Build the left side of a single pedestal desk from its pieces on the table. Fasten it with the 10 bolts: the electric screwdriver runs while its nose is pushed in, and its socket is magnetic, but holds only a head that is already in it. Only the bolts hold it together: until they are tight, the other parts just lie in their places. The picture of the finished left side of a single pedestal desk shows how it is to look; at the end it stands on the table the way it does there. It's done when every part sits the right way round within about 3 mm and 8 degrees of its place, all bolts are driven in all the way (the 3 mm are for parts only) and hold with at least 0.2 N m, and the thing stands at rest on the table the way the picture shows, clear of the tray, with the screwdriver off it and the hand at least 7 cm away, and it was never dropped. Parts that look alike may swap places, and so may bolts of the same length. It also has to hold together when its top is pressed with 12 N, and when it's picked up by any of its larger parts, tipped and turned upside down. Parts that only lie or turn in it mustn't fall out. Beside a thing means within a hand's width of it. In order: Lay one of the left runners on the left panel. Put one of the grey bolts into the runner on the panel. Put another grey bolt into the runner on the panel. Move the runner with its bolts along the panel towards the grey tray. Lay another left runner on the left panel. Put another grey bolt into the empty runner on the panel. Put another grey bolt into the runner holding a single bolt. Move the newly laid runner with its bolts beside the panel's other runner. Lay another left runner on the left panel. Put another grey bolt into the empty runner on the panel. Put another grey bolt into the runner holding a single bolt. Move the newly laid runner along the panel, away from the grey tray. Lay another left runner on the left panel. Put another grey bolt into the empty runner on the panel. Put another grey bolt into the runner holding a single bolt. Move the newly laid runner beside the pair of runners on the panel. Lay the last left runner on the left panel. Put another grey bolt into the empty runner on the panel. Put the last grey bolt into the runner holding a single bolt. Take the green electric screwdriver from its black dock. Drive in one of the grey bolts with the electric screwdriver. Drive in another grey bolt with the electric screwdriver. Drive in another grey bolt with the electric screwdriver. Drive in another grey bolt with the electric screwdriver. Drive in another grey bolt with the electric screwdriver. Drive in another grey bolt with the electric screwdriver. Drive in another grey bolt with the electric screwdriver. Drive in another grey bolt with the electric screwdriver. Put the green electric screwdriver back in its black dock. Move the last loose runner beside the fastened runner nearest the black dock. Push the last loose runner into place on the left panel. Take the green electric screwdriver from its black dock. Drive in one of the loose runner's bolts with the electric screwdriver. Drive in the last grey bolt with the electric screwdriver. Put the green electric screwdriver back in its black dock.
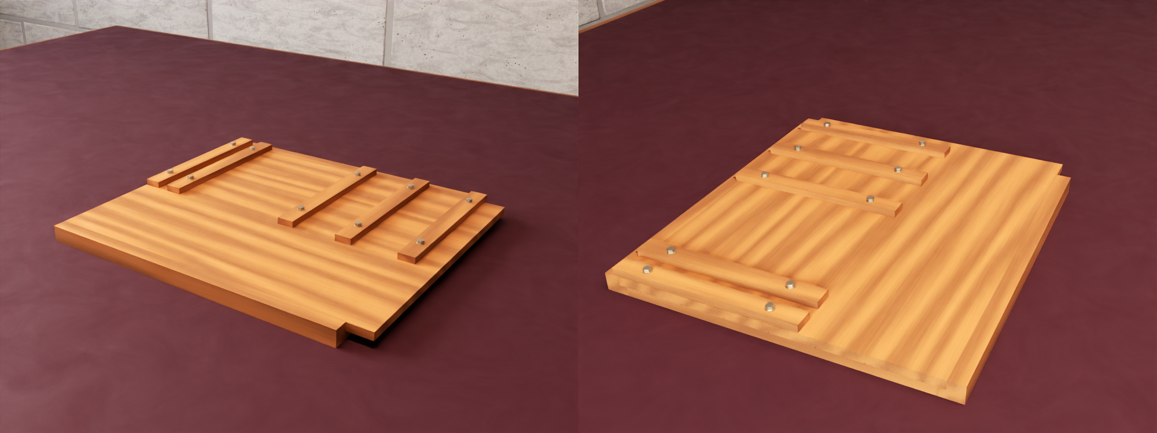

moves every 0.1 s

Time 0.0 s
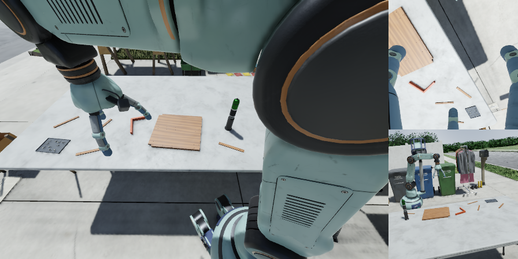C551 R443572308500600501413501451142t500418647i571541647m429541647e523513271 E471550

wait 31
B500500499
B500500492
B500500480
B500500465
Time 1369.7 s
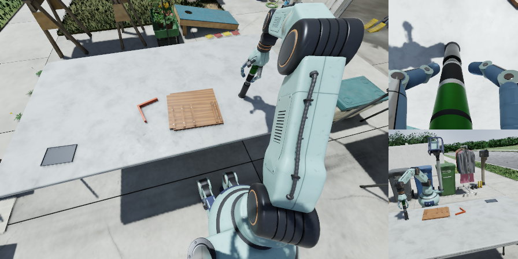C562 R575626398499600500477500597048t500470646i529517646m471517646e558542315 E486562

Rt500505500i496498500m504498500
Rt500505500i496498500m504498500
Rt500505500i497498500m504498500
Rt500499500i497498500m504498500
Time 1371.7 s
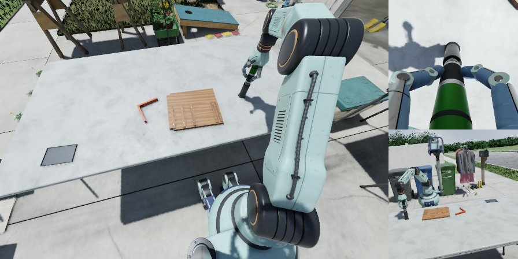C562 R575626398499600500477500597028t500476646i518511646m482511646e558542315 E486562

hold
hold
hold
hold
hold
hold
hold
Ri467482476
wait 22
R500501500
R501494500
R501483500i468482476
R500468500
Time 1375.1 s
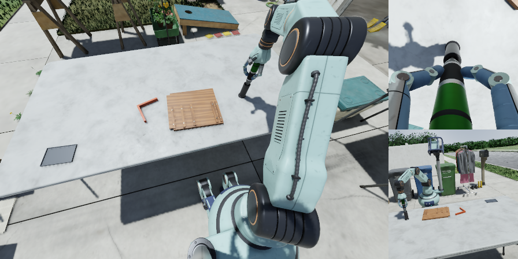C562 R575621397499600500477500597028t500476646i517511646m481511646e558541314 E486562

R499458499m534480474
R499454500
R497458496
R491466490
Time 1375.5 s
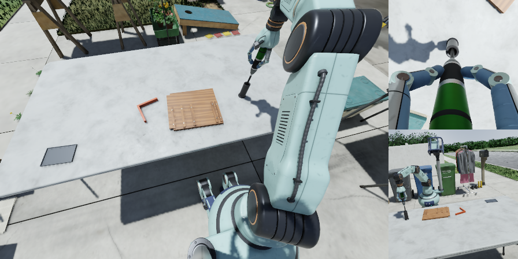C562 R574603396499600500477500597028t500476646i517511646m481511646e558538311 E486562

R482476481
R473488472
R467499465
R464507463
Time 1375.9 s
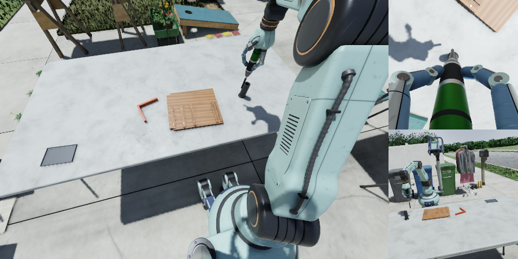C562 R562600384499600500477499597028t500476646i517511646m481511646e552526300 E486562

R464512463
R465515464
R465517464
R466517464
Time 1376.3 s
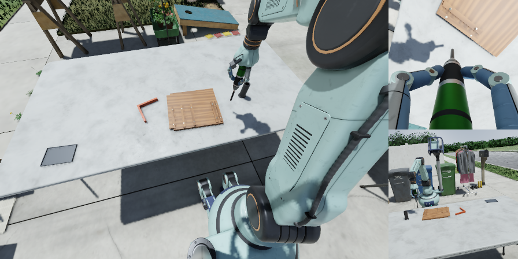C562 R546607368500600501477499597027t500476646i517511646m482511646e545516287 E486562

R466517464
R468516466
R473514471
R481509480
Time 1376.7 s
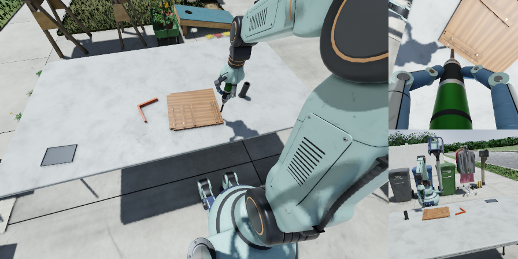C562 R533615354500600500477499597027t500476646i517511645m482511646e542512277 E486562

R489505488499501500500
R496501495
R499499499500500500500
hold
Ri469481477
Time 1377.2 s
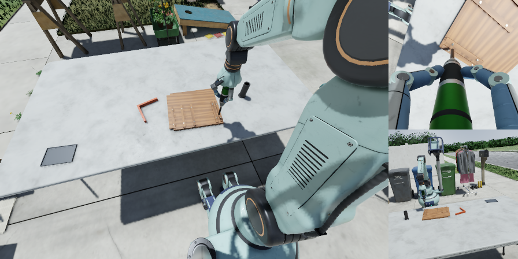C562 R531615352500600500477500597027t500476646i517511645m482511646e542511276 E486562

Rm535480474
hold
hold
hold
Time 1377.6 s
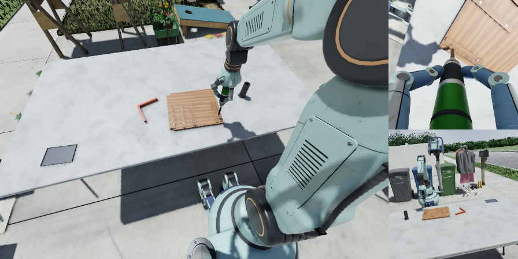C562 R531615352500600500477500597027t500476646i518510646m482511646e542511276 E486562

Rm534480474
hold
Ri468482477
hold
hold
Ri468482476
hold
Rm534479474
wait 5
Ri468483477
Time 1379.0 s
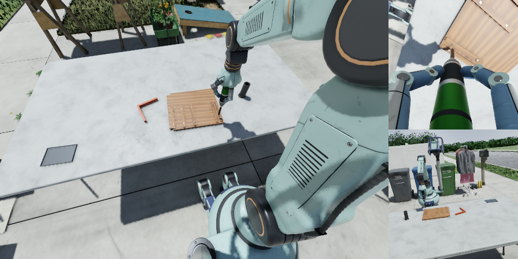C562 R531615352500600500477500597027t500476646i518510646m482511646e542511276 E486562

hold
Rm534479473
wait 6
Ri468482477
hold
R498502499
